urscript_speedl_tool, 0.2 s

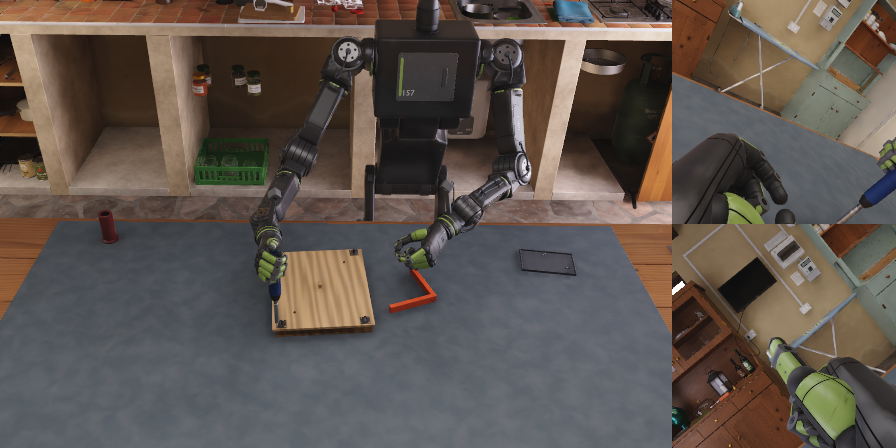R -82 956 1194, 75 9 -65, -63 -22 -75, 0, tips 65 95 80, 22 41 65, 5 41 70, -12 39 72, -29 44 70. L 148 1009 1324, -95 32 -5, -6 0 100, 0, tips 18 -37 106, 18 -58 108, 7 -43 74, -10 -41 66, -21 -39 60. Base. Camera 1201, 1 57 82, 100 -1 0

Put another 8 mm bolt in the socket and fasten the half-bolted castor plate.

speedl(in_tool([-0.014, -0.002, 0.004, 0.01, -0.02, -0.01]), a=5) # right
rq_move(255) # right
set_thumb([0.000, 0.000, 0.000]) # right
set_index([0.000, 0.000, 0.000]) # right
set_middle([0.000, 0.000, 0.000]) # right
set_ring([0.000, 0.000, 0.000]) # right
set_little([0.000, 0.000, 0.000]) # right
speedl(in_tool([0.026, -0.011, 0.027, 0.01, -0.01, 0.02]), a=5) # left
rq_move(255) # left
set_thumb([0.000, 0.000, 0.000]) # left
set_index([0.000, 0.000, 0.000]) # left
set_middle([0.000, 0.000, 0.000]) # left
set_ring([0.000, 0.000, 0.000]) # left
set_little([0.000, 0.000, 0.000]) # left
set_base([0.000, 0.000, 0.00])
